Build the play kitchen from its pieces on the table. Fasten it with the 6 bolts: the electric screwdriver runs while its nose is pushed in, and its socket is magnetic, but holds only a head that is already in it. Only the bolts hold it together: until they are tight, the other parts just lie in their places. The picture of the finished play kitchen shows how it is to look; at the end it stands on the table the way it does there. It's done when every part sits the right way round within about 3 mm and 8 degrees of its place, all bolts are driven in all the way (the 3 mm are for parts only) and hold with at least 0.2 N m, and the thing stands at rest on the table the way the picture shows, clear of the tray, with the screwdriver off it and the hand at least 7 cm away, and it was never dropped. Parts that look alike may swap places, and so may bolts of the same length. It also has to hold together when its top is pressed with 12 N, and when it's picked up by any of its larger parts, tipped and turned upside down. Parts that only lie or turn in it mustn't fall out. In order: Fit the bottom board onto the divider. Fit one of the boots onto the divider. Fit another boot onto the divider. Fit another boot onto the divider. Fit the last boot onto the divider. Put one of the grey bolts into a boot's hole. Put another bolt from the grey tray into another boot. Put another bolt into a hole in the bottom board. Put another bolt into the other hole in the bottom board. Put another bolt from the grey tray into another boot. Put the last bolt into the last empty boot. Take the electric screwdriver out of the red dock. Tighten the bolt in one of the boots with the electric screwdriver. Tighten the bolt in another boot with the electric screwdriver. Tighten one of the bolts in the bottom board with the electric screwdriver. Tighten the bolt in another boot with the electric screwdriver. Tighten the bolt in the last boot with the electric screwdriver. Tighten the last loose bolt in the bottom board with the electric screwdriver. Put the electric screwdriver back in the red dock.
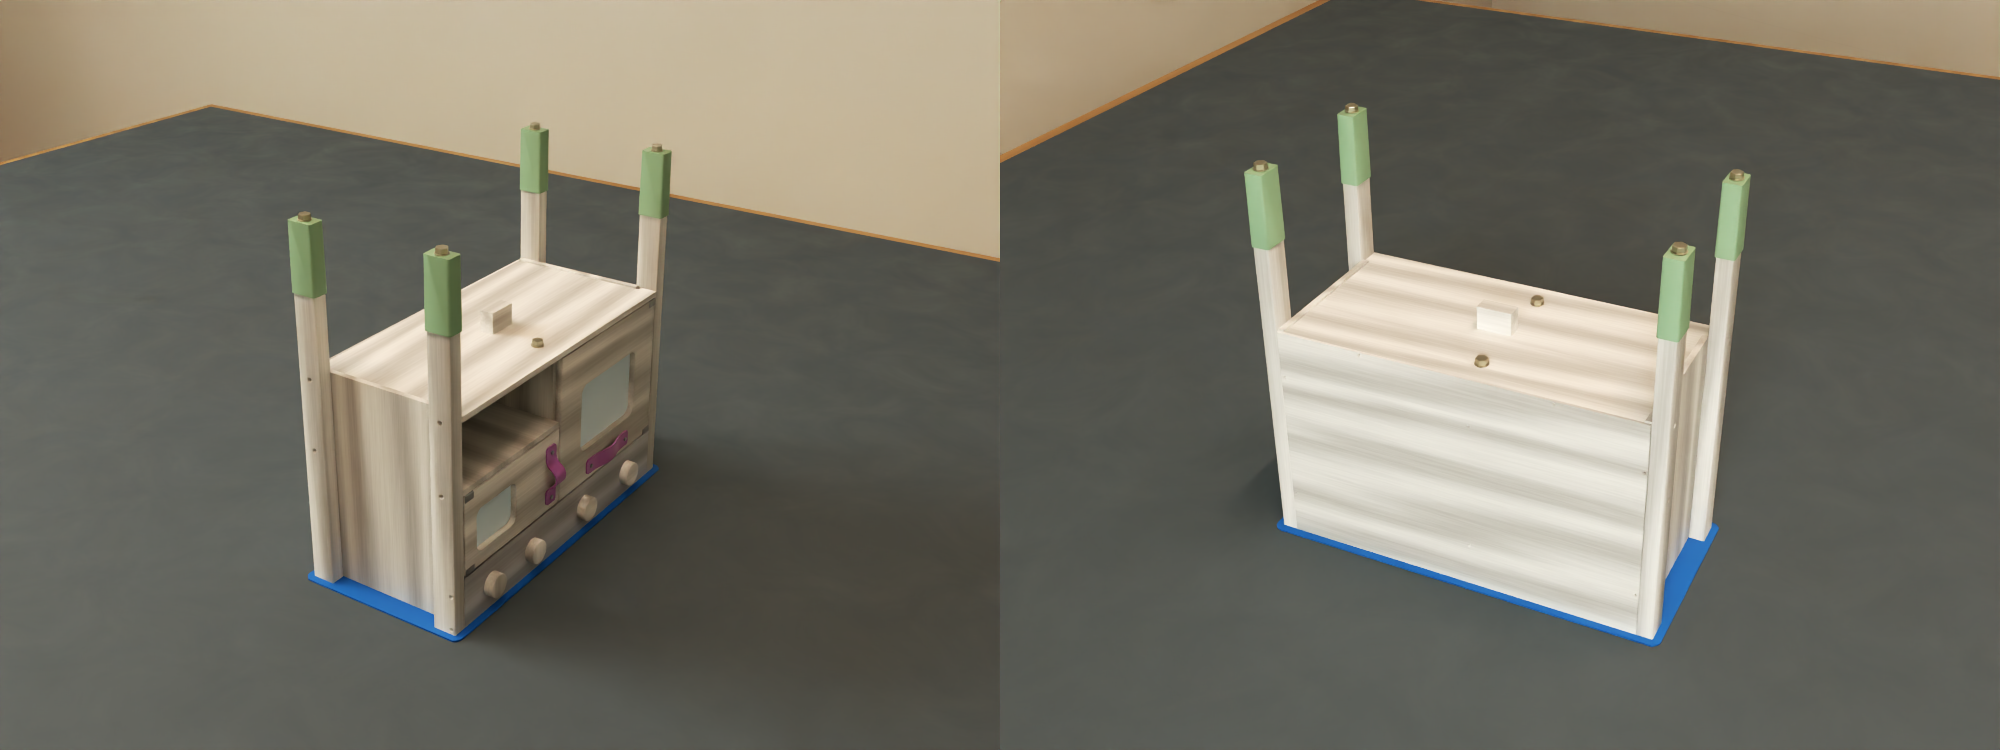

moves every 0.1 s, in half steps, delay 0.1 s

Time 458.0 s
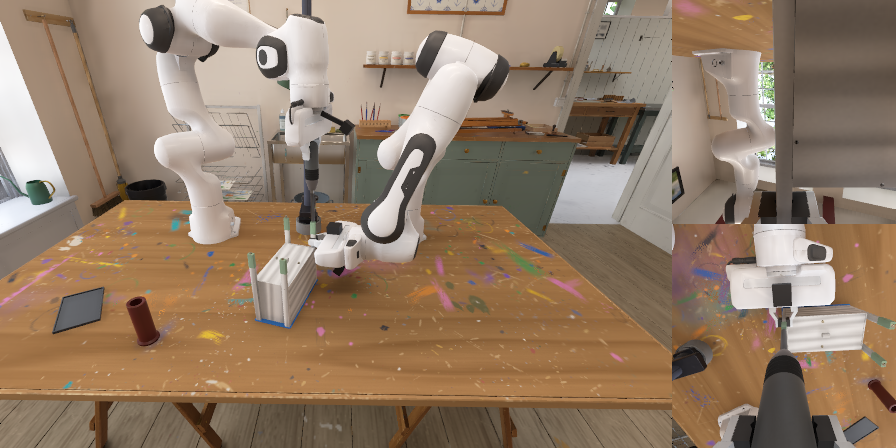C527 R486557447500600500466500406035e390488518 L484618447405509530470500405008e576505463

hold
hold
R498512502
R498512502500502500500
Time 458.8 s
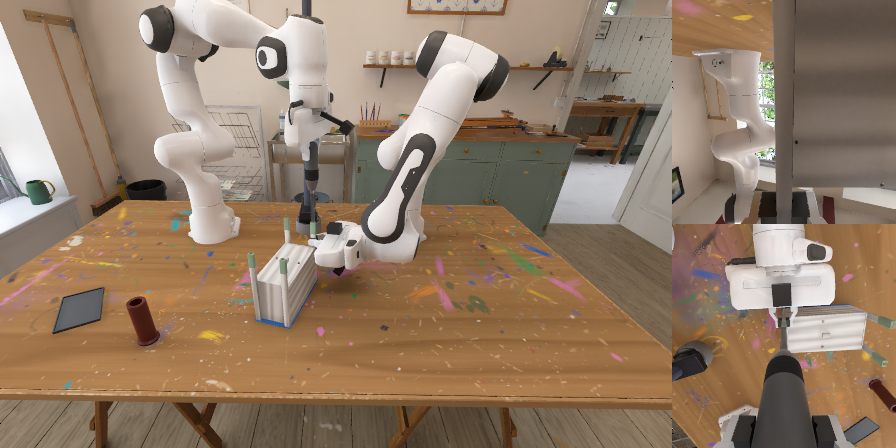C527 R486557447501600500466500406035e389488518 L484618447405509530470500405008e576505463

hold
hold
hold
hold
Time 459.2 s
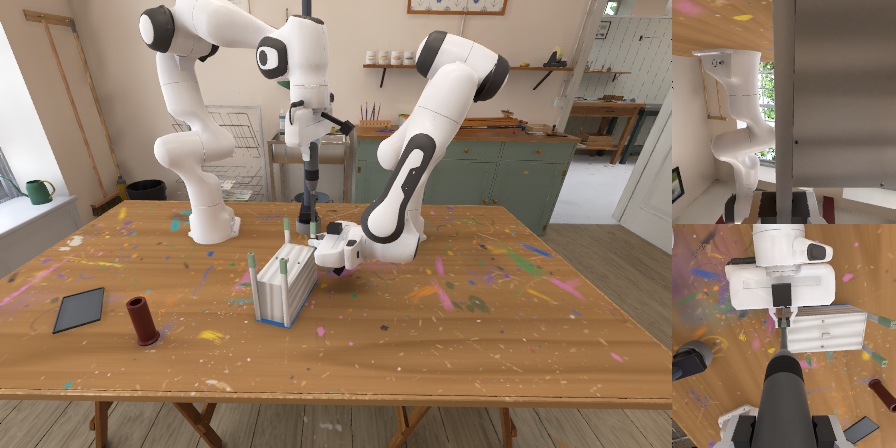C527 R486557447500600500466500406035e390488518 L484618447405509530470500405008e576505463

L500504500
R498512500
hold
L500502500
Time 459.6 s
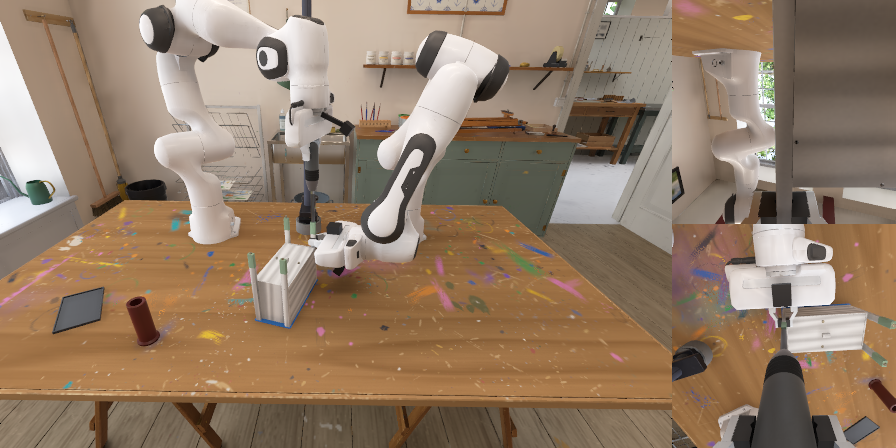C527 R486557447500600500466500406035e390488518 L484618447405509530470500405008e576505463

hold
R498510500500502502500
hold
R498512500
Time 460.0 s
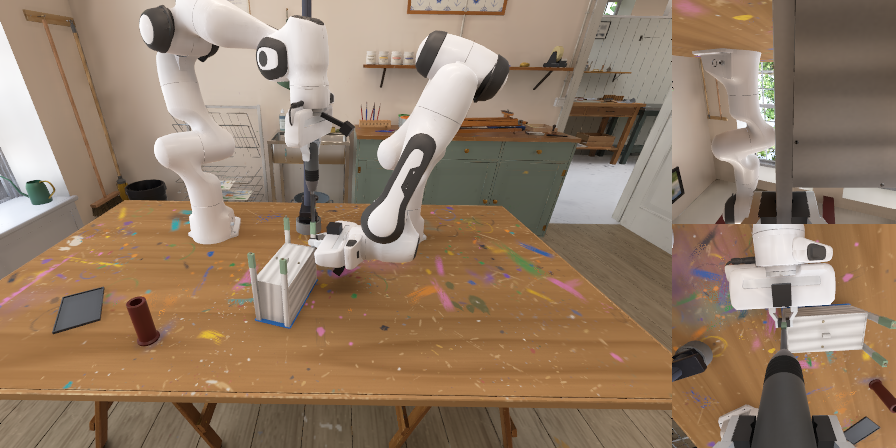C527 R486557447500600500465500406035e390488518 L484618447405509530470500405008e576505463

L500504500
hold
hold
R500498500500500500500 L500502500
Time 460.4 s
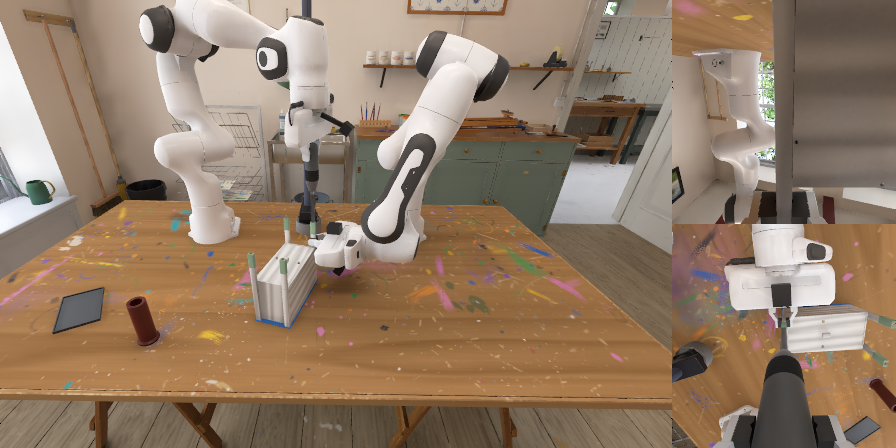C527 R486557447500600500465500406035e390488518 L484618447405509530470500405008e576505463

hold
hold
hold
hold
